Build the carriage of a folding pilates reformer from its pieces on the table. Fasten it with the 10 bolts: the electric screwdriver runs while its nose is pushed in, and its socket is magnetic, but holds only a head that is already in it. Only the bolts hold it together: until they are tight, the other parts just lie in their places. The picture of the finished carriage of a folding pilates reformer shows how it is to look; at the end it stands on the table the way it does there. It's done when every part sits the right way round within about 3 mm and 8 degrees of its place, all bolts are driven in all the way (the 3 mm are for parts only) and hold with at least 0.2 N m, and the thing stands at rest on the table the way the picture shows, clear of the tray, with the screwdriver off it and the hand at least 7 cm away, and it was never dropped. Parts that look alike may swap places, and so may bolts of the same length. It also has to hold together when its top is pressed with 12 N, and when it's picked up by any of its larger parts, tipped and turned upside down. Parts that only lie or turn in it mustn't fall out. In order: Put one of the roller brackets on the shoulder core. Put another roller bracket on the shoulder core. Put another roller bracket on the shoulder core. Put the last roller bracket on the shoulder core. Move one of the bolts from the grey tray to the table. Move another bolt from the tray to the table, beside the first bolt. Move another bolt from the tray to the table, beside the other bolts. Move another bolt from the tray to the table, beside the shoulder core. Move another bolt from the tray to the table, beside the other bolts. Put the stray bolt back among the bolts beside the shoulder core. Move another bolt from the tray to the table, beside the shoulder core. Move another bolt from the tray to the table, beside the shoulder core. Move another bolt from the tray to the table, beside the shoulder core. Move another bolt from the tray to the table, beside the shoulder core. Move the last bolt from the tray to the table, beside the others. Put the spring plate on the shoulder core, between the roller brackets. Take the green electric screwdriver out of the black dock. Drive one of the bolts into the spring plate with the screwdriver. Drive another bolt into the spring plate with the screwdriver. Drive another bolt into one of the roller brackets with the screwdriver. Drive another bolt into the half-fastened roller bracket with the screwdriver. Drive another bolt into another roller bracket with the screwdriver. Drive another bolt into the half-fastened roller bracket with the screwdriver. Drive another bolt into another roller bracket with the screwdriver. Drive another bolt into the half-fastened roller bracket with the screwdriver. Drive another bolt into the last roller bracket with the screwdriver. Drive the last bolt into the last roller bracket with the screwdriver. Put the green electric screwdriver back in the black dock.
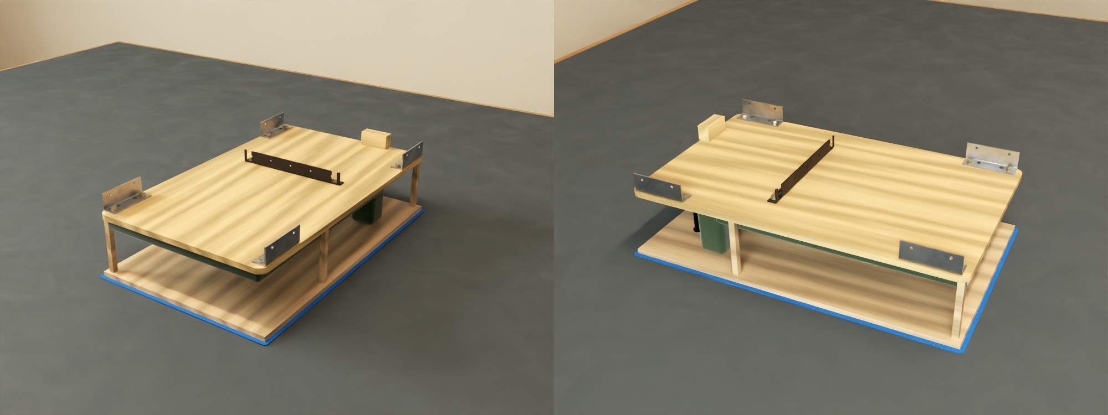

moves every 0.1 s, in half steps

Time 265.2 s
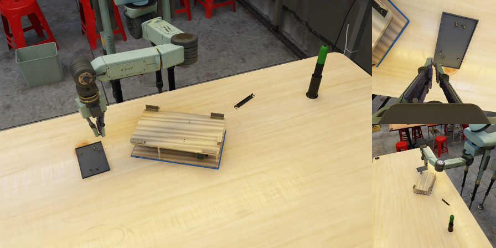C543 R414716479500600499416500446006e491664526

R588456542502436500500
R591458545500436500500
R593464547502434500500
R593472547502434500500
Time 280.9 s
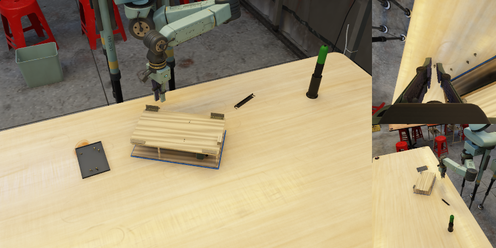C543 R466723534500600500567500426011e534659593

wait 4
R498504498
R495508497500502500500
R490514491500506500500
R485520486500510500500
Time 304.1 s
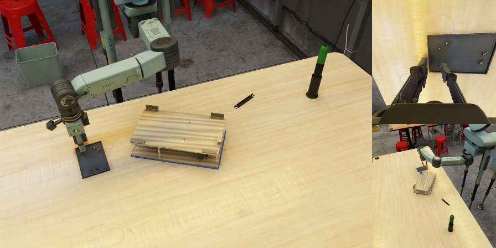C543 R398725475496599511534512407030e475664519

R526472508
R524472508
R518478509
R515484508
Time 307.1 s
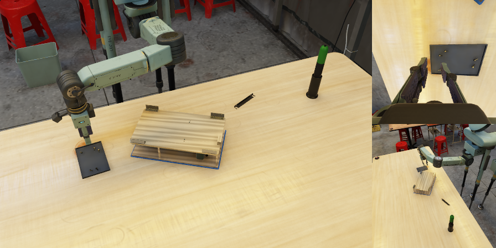C543 R404719477496599511534512407030e480660521

R500502498500506500500
R499502494498514500500
R498504490496526501500
R498506486492540501500
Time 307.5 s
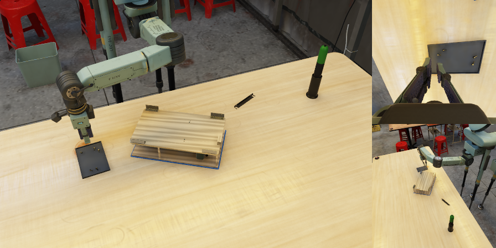C543 R404720476497599510525511404012e480661521

R497510480490556502500
R498514474488568502500
R499514472490568500500
R500510476490558500500
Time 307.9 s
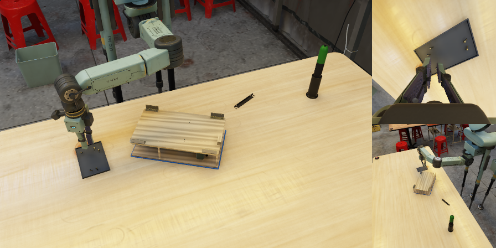C543 R403722471499600504482504402012e478663520

R501508482492546499500
R500506490494530499500
R501502494498516498500
hold
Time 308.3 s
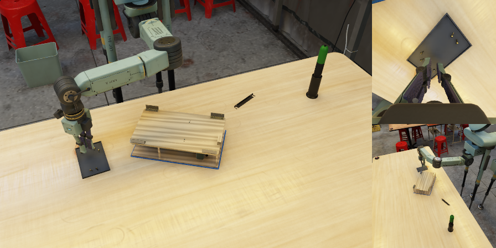C543 R403723468500600500459500409012e477664520

R500500500500502500500
hold
hold
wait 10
R498502500
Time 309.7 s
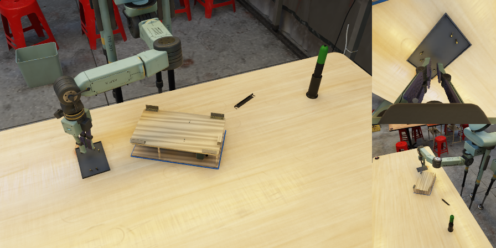C543 R403723468500600500458500409012e477664520

R494506501500502500500
R489512504500506500500
R485518507500508500500
R483522509500508500500
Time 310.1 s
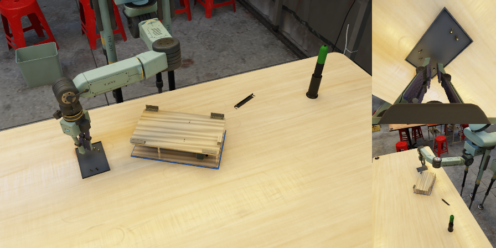C543 R401725469500600500455500411012e476665519

R485524509500506500500
R491522506500504500500
R496516503
R498512500
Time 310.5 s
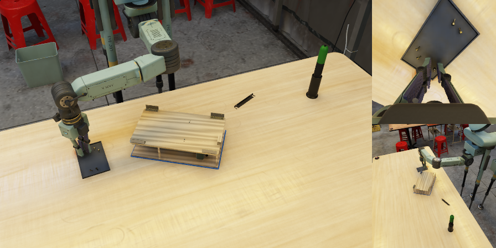C543 R399730470500600500452500412012e475667518

hold
R500504500
hold
R500502500500500500488
hold
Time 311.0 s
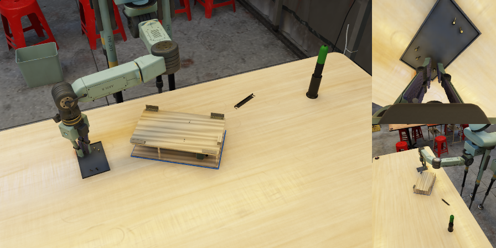C543 R399731470500600500452500412012e475667518

hold
hold
hold
hold
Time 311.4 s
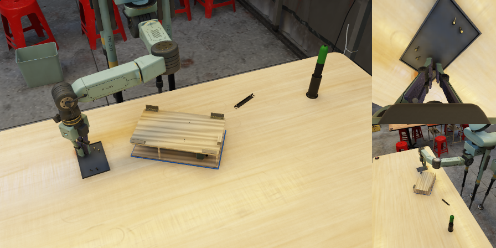C543 R399731470500600500452500412006e475667518

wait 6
R500496500
R500490500
R502478502500498500500
R509466507500490500500
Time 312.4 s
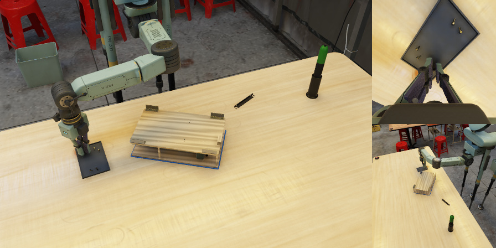C543 R399729470500600500453500412006e475666518

R523454514500480500500
R542444521500470500500
R564444528500462500500
R583450533500456500500
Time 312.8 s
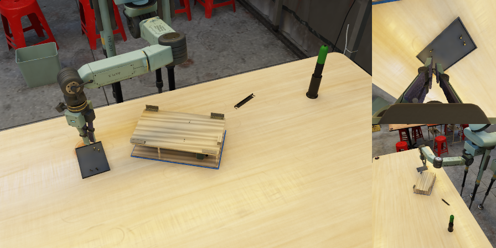C543 R407718474500600499470499404006e483660523

R597452536502452500500
R602452538502450502500
R602454540502450500500
R600458542502450500500e573478571
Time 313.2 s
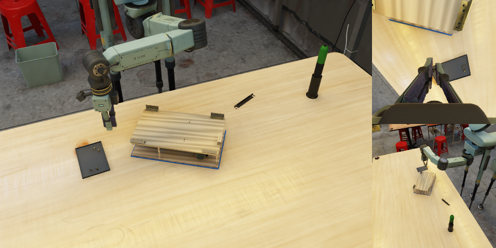C543 R427709482500600499505499400006e501653535

R601466544502450500500
R605480545502450500500
R605490547502450500500
R606498549502450500500
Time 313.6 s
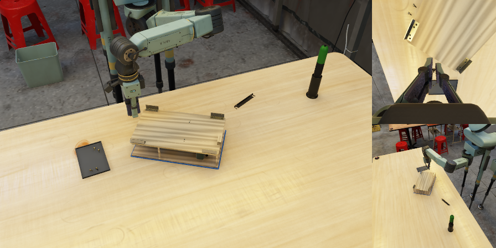C543 R449704491500600499540500408006e515650553

R606500549502450500500
R603498547502450500500
R606496549502450500500
R606498551502450500500
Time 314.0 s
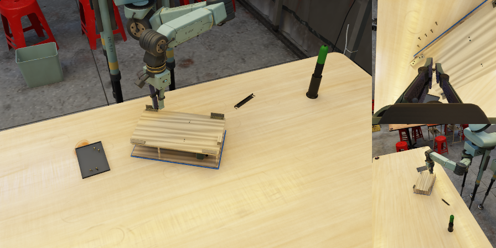C543 R471703501500600500570500429006e526649573

R597504548502452500500
R587514544502452498500
R573534536502450498500
R557556525500450498500
